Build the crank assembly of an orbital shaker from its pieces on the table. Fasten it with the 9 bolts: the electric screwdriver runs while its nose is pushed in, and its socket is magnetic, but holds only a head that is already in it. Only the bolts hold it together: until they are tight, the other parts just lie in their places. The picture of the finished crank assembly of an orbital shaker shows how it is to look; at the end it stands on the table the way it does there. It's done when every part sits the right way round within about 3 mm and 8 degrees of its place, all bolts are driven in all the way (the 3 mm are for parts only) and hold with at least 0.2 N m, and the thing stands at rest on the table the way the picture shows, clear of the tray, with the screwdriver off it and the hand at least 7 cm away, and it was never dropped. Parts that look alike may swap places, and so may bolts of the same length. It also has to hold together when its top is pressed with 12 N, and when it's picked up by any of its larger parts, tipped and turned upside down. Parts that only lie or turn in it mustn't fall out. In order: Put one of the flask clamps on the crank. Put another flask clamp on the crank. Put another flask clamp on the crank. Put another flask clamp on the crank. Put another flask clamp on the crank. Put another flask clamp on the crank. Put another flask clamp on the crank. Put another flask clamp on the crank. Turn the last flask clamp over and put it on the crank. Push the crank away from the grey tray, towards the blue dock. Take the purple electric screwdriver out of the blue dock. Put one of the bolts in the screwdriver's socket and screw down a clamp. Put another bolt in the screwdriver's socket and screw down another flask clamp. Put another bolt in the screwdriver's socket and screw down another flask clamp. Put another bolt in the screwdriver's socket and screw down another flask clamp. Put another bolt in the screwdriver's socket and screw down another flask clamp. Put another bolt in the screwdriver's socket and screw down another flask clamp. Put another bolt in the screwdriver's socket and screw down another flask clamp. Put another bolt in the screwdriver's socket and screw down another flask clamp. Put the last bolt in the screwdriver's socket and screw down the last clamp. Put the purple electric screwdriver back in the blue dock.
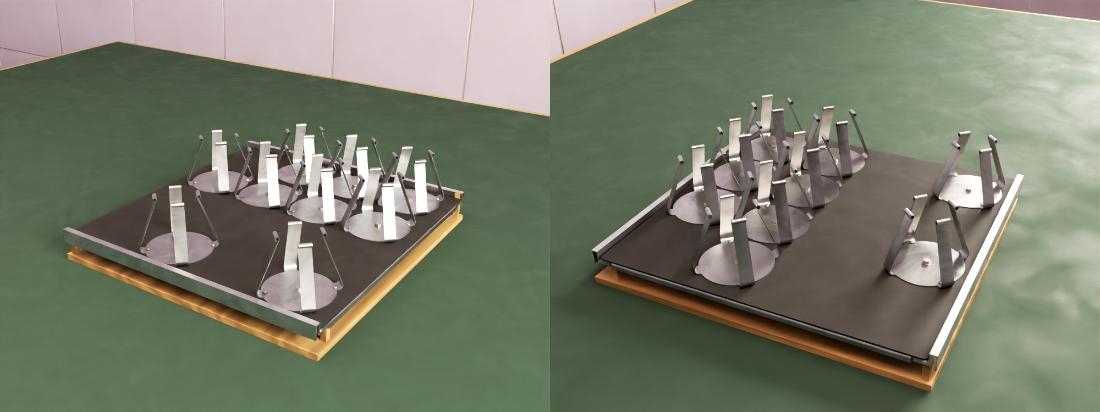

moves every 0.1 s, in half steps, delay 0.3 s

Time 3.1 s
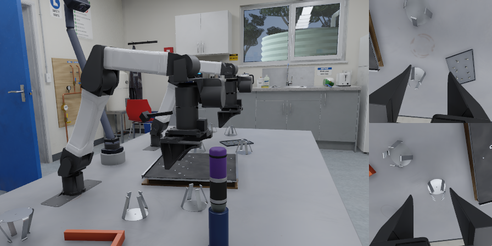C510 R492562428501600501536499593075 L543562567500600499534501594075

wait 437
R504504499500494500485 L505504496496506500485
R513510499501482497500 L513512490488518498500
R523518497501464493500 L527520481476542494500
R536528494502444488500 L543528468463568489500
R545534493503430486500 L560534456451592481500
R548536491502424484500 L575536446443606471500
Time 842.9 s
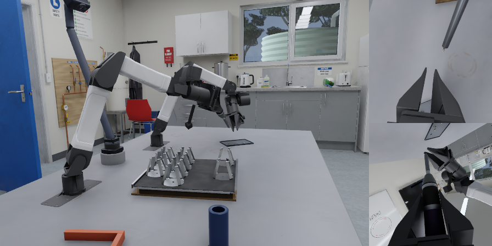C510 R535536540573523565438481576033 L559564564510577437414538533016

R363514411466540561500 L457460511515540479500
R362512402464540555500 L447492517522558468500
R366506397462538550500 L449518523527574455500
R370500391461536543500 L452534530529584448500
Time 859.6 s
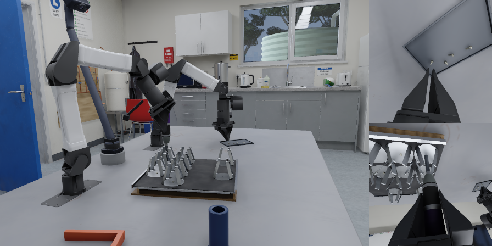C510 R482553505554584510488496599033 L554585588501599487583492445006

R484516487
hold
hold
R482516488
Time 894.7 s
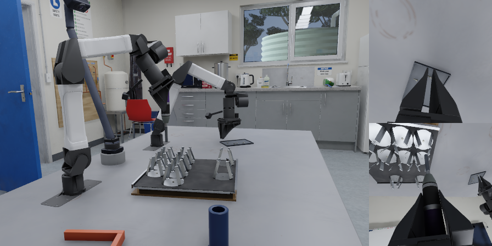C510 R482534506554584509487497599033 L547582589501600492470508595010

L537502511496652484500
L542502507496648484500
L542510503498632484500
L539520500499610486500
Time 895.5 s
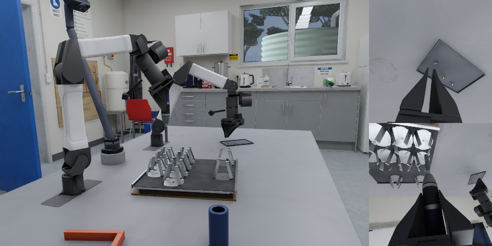C510 R482534506554584509487497599033 L554582591502599488585505553010

hold
hold
hold
hold
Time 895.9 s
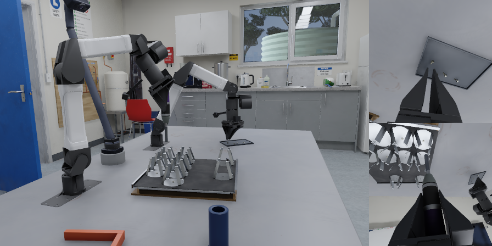C510 R482534506554584509487497599033 L556585591502599487594503534010

hold
hold
hold
hold
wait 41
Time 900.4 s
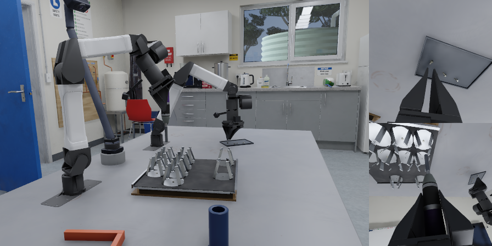C510 R482534506554584509487497599033 L556585591502599487594502533010

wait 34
L504502499499506498500
L504500499499520496500
L504496499500534496500
L503500503504546494500
L504504505506548493500
L504514505505538496500
L506518504
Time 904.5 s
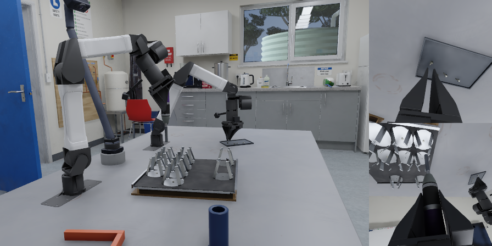C510 R482534506554584509487497599033 L556585591502599487596502526010

L509514501503516497500
hold
hold
L505504502
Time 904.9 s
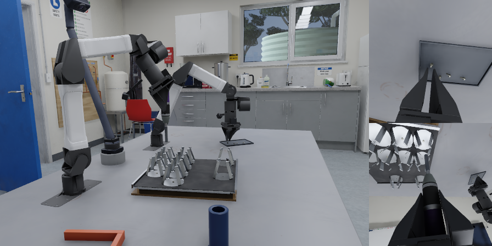C510 R482534506554584509487497599033 L556587592500599488600501510010

hold
hold
hold
hold
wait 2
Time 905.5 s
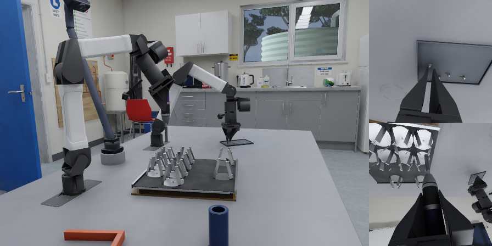C510 R482534506554584509487497599033 L556587592501599489600500507010

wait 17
L503504501
L500508500
L498512501
L498514501
L501514502
L503512501
L504512500
L505512502
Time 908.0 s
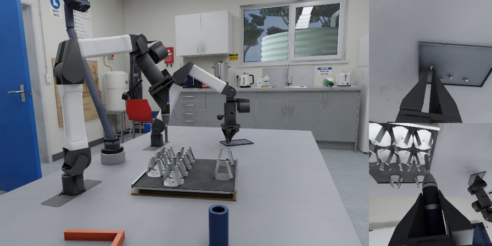C510 R482534506554584509487497599033 L556589592500599489600501507010

L505512502
hold
L504508500
L504506500
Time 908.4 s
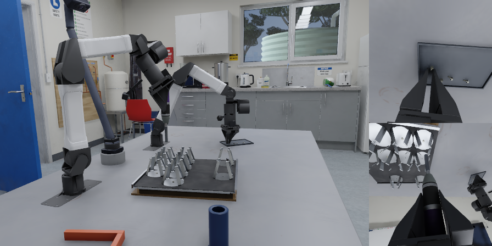C510 R482534506554584509487497599033 L556590592500599489600500507010

hold
L504504500
L504504499499500498490
hold
L504506499
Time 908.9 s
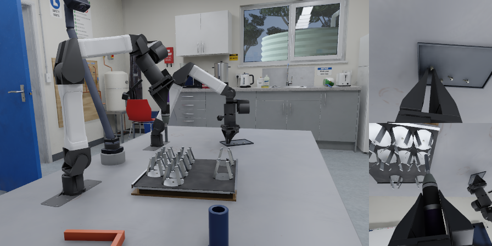C510 R482534506554584509487497599033 L556590592500599489600500507010

hold
hold
hold
hold
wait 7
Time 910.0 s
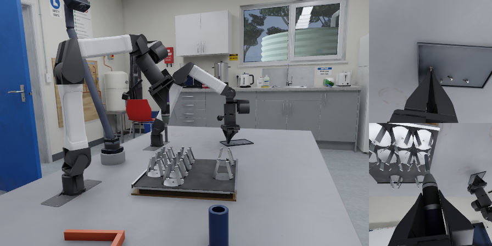C510 R482534506554584509487497599033 L556590592501599489600500507001

hold
hold
hold
hold
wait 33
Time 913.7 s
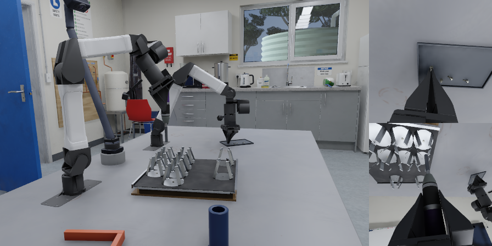C510 R482534506554584509487497599033 L556590592501599489600500507001

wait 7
R516496509504502494500
R528500521508498493500
R553502541514494488500 L504502499
R583504568524488480500 L502498499
R612504591533482470500 L503490501500500500500
R632502609541478462500 L501480504502500499500
R647496620544472454500 L501468502501496502500
R658486624548468448500 L494458496495490504500
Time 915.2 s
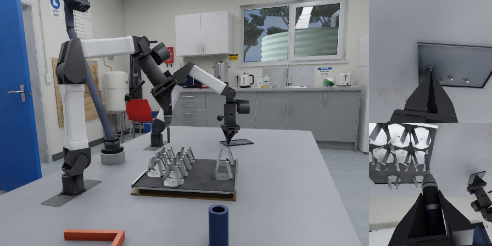C510 R486536508554583511487496599033 L556590592501599489600500507001

R665476626549464439500 L487456488490472506500
R666464625550462432500 L473464481485448510500
R670456617549458422500 L465480471479422517500
R672446608549454412500 L459496463473396524500
